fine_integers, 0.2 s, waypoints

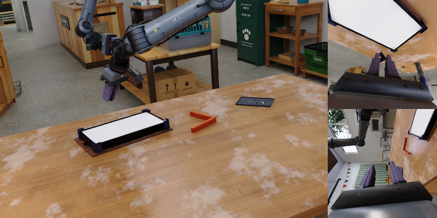R 144 -201 273, -27 96 -7, 20 -2 -98, 42. L 330 89 164, 24 -42 -87, 90 43 4, 19. Base. Camera 741 1370 583, -41 -84 -35, -88 47 -10
14395,-20143,27339,-15988,-3764,686,4177,33044,8861,16422,14323,22569,-3244,1891,0,0,0

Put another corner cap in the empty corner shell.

14394,-20143,27323,-15991,-3756,681,4177,35561,11063,15276,13895,24214,-2374,1610,14,-15,-1
